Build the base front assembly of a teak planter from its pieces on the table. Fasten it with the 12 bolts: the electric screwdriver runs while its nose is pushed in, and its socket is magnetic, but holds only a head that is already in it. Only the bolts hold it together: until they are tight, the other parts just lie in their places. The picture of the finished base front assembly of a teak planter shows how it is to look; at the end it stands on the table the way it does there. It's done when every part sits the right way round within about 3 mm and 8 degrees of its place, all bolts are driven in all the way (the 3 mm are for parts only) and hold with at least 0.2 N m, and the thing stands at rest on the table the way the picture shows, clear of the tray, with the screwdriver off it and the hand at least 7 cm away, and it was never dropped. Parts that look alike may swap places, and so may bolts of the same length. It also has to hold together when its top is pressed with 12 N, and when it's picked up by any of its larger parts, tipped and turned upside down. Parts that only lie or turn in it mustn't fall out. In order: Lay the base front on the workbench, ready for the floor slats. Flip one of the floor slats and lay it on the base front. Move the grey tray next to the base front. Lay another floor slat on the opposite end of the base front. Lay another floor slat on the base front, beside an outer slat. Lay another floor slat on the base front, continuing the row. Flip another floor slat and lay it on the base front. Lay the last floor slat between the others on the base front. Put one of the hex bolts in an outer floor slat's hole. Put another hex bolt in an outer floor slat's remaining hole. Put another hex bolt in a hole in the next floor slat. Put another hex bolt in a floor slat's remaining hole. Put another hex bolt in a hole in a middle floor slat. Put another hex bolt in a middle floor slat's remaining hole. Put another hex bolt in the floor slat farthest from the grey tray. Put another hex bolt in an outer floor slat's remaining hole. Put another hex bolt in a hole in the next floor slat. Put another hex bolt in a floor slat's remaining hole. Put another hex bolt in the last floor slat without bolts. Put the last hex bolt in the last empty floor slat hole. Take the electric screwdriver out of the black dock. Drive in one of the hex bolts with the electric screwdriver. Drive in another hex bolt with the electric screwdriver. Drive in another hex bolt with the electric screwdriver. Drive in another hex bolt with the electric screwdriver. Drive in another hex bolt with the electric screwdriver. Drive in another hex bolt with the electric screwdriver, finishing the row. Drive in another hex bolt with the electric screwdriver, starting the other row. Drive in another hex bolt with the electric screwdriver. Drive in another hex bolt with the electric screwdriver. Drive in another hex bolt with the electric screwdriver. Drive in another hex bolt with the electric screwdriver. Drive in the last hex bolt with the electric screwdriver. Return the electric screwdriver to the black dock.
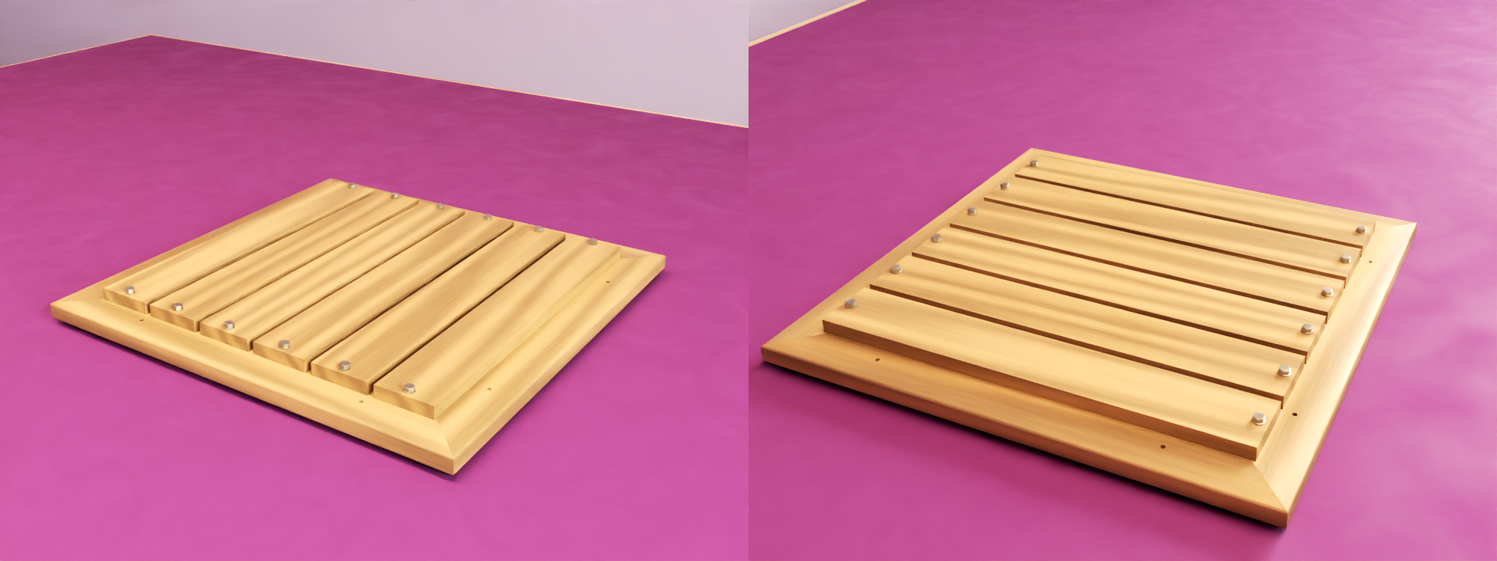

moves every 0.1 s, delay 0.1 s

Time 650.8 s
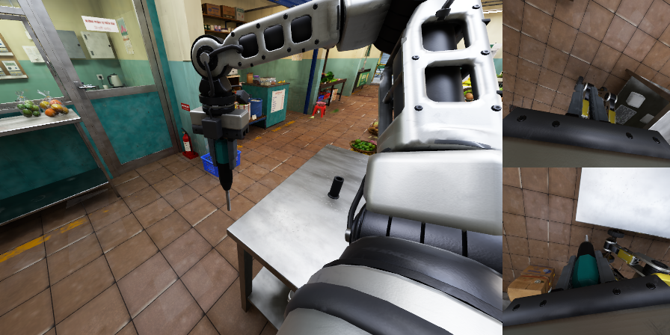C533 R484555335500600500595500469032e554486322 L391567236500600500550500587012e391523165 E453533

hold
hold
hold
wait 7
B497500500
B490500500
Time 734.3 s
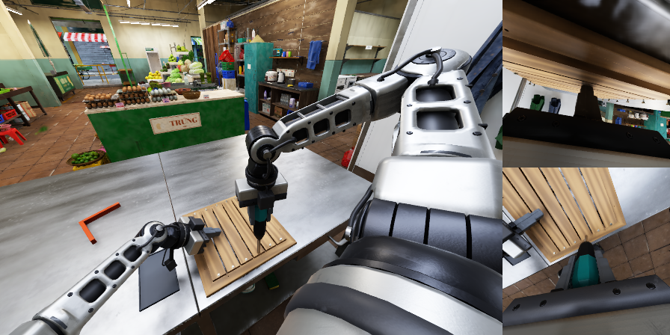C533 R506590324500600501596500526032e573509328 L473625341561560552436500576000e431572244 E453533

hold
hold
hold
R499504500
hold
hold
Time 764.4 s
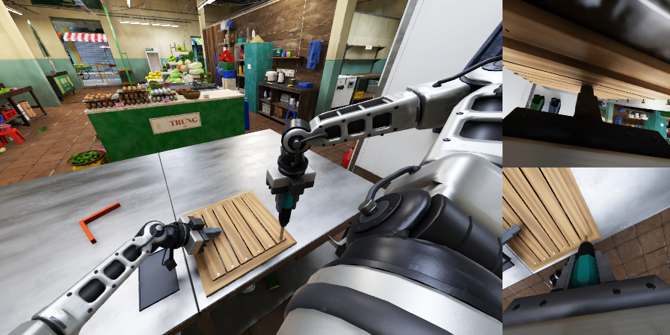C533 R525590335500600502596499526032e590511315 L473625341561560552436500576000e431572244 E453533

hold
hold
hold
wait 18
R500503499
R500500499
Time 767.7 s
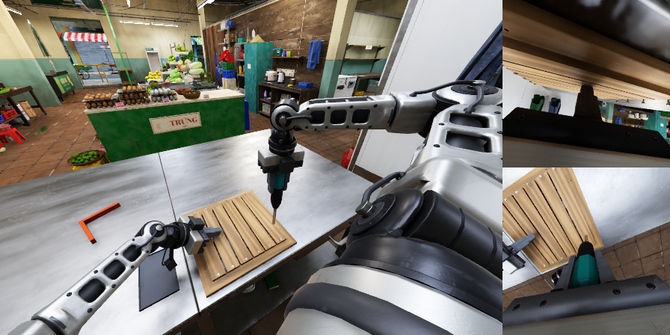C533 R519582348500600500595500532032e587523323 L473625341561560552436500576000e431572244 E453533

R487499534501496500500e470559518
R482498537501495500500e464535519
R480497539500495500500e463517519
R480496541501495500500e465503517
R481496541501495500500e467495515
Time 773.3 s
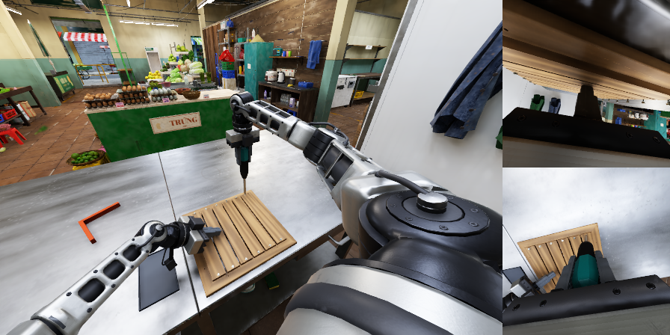C533 R493585389500600500587500550032e546546341 L473625341561560552436500576000e431572244 E453533

R500503501
R500504500
R501503500
R501503500
R500503500
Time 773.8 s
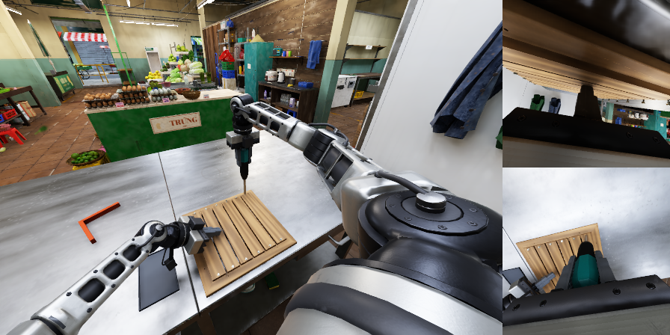C533 R494587389500600500587500550032e546547341 L473625341561560552436500576000e431572244 E453533

R500505501
R500505501
R500505501
R500505500
R499506500
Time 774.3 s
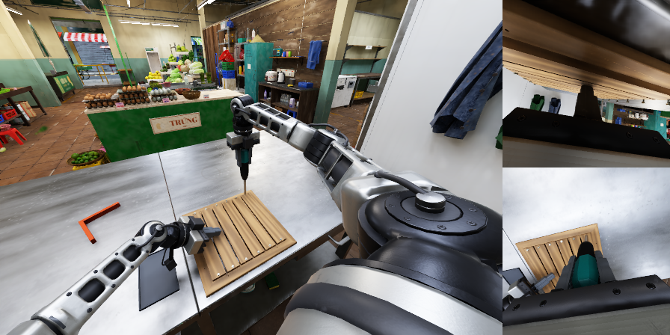C533 R494587389500600501587499550032e546547342 L473625341561560552436500576000e431572244 E453533

hold
R500506501
hold
R500506500
R500506500
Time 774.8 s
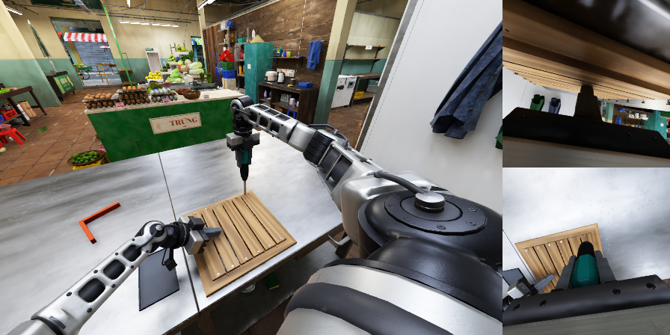C533 R494588389500600500587500550032e546547342 L473625341561560552436500576000e431572244 E453533

R500506501
R500506501
hold
hold
R500506501
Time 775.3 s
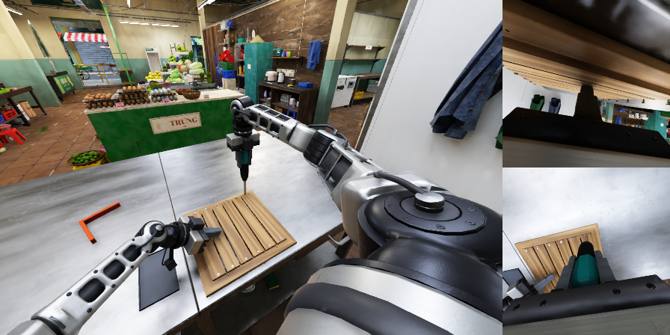C533 R494588389500600500587500550032e546547342 L473625341561560552436500576000e431572244 E453533

hold
hold
R500506500
R500507500
hold
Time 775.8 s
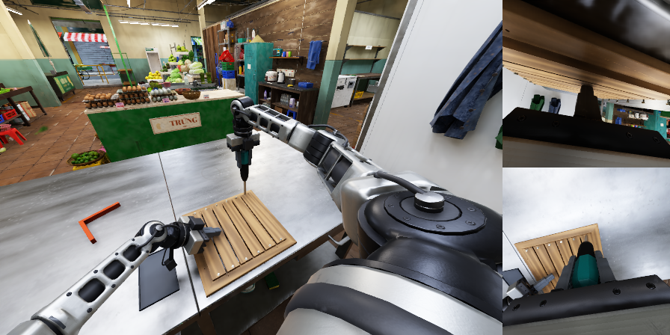C533 R494588389500600500587500550032e546547342 L473625341561560552436500576000e431572244 E453533

hold
hold
hold
hold
hold
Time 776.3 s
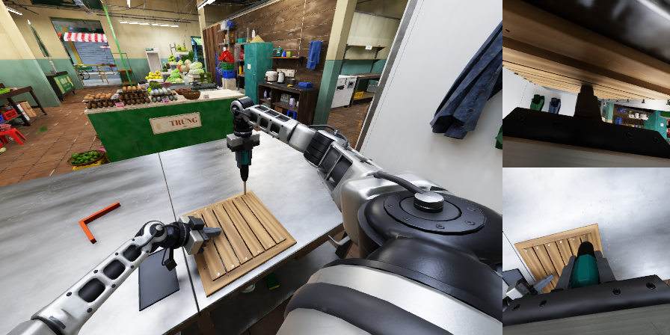C533 R494589389500600501587499550032e546548342 L473625341561560552436500576000e431572244 E453533

R500507501
hold
hold
hold
hold
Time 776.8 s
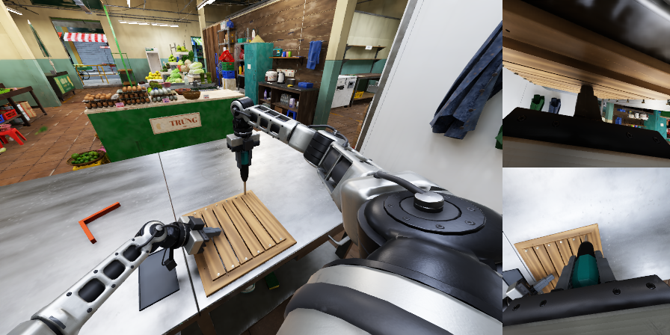C533 R494589389500600501587500550032e546548342 L473625341561560552436500576000e431572244 E453533

hold
hold
hold
R500507501
hold
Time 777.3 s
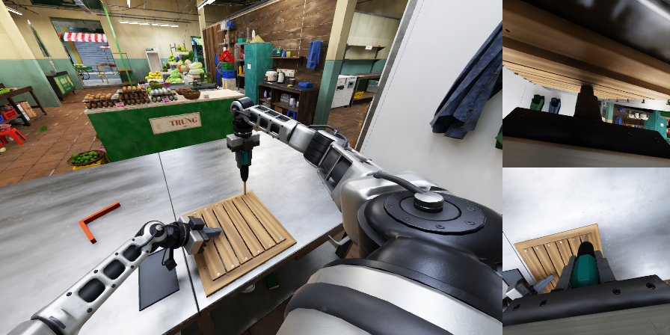C533 R494589389500600500587500550032e546548342 L473625341561560552436500576000e431572244 E453533

hold
hold
hold
hold
R500507500
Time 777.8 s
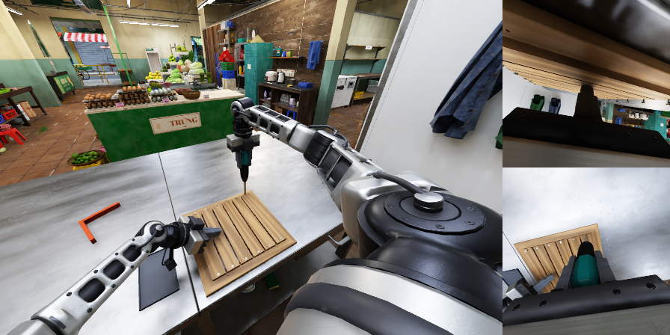C533 R494589389500600500587500550032e546548342 L473625341561560552436500576000e431572244 E453533

hold
hold
R500506501
hold
hold
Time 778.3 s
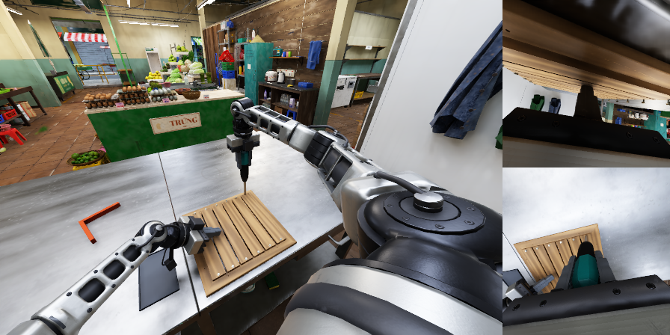C533 R494589389500600501587500550032e546548342 L473625341561560552436500576000e431572244 E453533

R500507501
hold
R500506501
hold
hold
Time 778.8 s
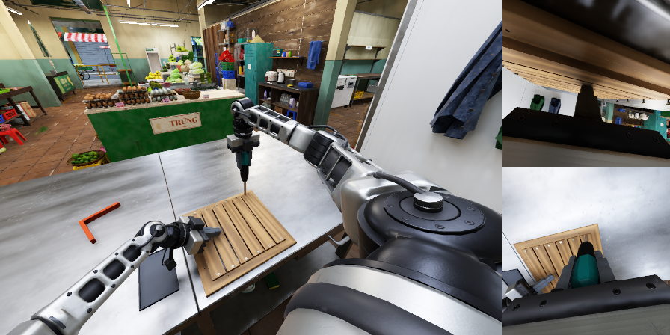C533 R494589389500600500587500550032e546548342 L473625341561560552436500576000e431572244 E453533

R500506500
hold
hold
R500506501
hold
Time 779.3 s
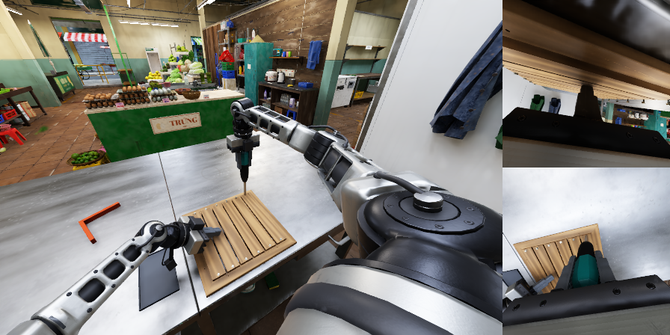C533 R494589389500600501587500550032e546548341 L473625341561560552436500576000e431572244 E453533

hold
hold
R500507501
hold
hold
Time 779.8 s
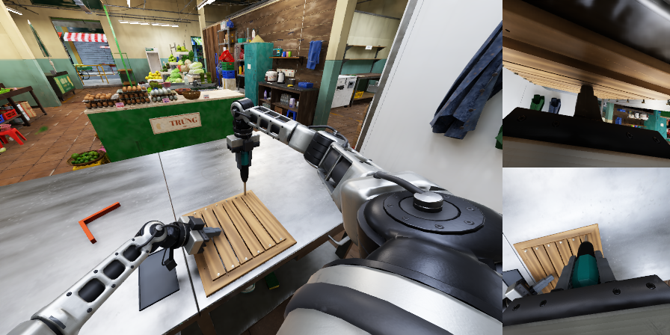C533 R494590389500600500587500550032e546548341 L473625341561560552436500576000e431572244 E453533

hold
hold
hold
hold
hold
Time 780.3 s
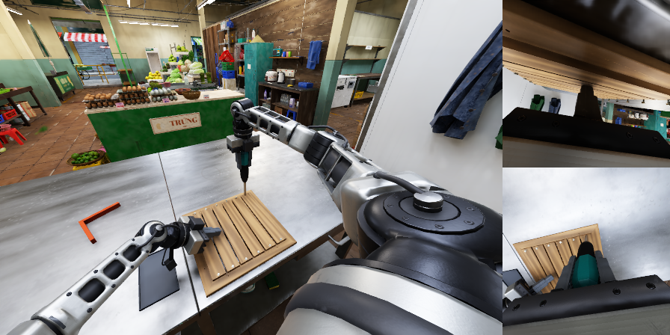C533 R494590389500600501586500551032e546548341 L473625341561560552436500576000e431572244 E453533

hold
hold
hold
hold
hold
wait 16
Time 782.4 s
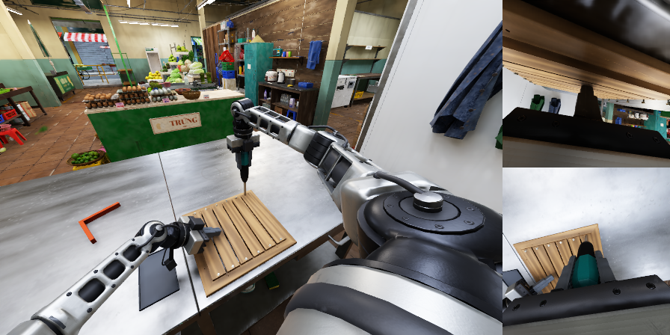C533 R494590389500600500587500550032e546548341 L473625341561560552436500576000e431572244 E453533

hold
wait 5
R500506500
R500504500
R500500501
R500493501
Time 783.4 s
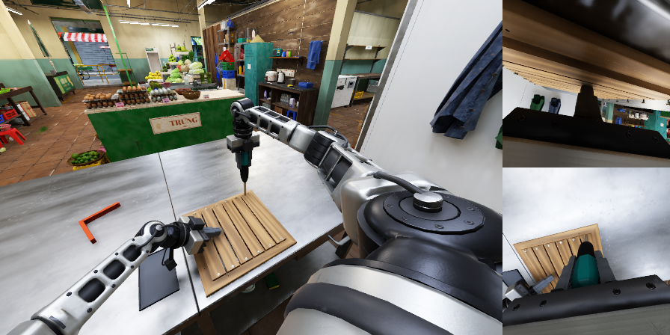C533 R494589389500600501587499550032e546548341 L473625341561560552436500576000e431572244 E453533

R500489500
R500484500
R497484499
R493490496
R487497493
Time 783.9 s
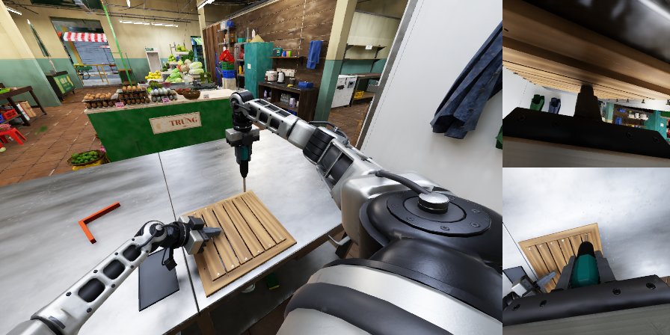C533 R493583389500600500587500550032e545546342 L473624341561560552436500576000e431572244 E453533

R482500490
R481501489
R485503491
R491504494
R496503498
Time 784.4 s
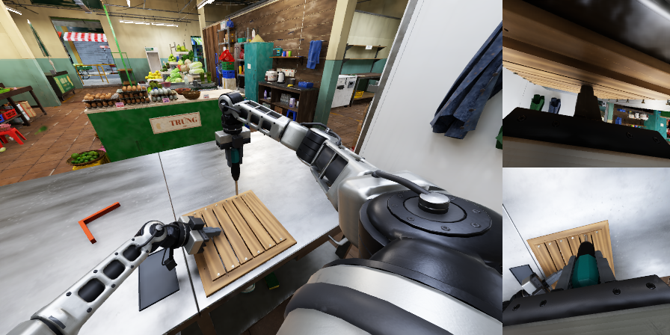C533 R485584384500600500587499550032e541546342 L473625341561560552436500576000e431572244 E453533

R498501499
hold
hold
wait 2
Re503495501
R500500501
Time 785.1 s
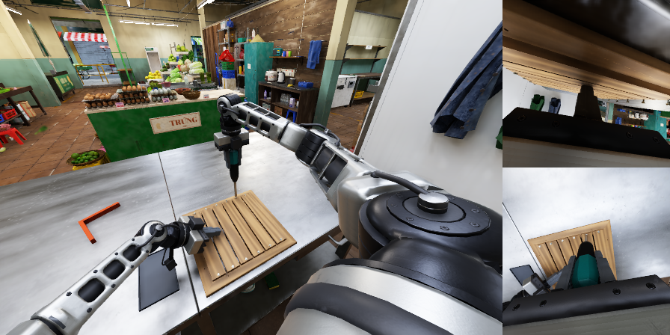C533 R484585383500600500587500550032e541546342 L473624341561560552436500576000e430572244 E453533

R501501501
R501504500
R501506500
R500507501
R500508500500500500500
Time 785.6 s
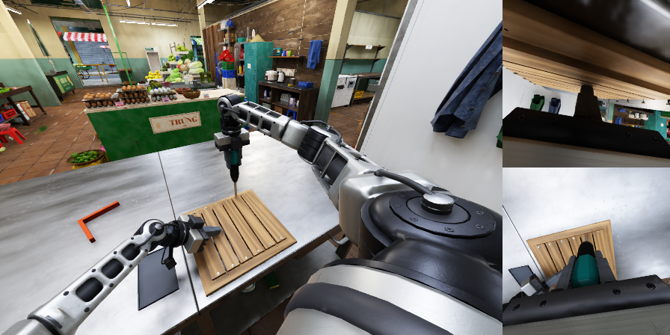C533 R484585383500600501587500550032e542545342 L473623341561560552436500577000e430571244 E453533

hold
R500506500
R500506501
hold
R500506500
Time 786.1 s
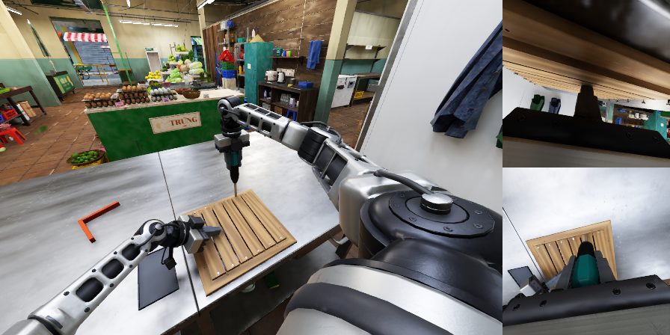C533 R484587384500600501587500550032e542546342 L473623341561560552436500577000e430571244 E453533

R500506500
R500507501
hold
hold
R500507500
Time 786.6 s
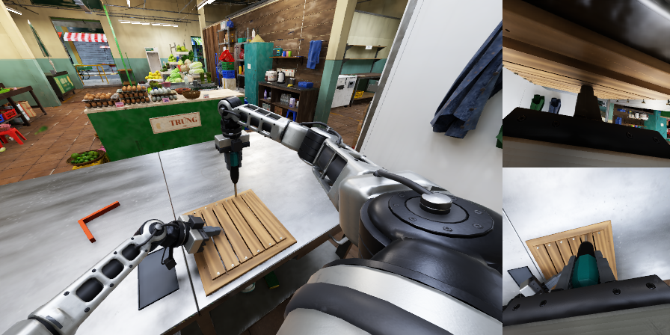C533 R484587384500600501587500550032e542546342 L473623341561560552436500577000e430571244 E453533

hold
hold
R500508501
hold
hold
